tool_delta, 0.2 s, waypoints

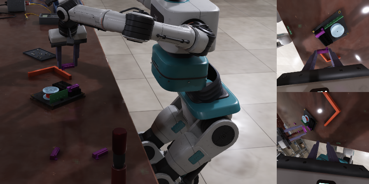R -232 596 1836, 32 70 -63, 28 57 77, 32. L -247 636 1613, -10 90 42, -93 6 -35, 50. Base. Camera 758, 2 42 91, 100 -4 0

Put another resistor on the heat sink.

R506516491488506465500 L509512512487517470489
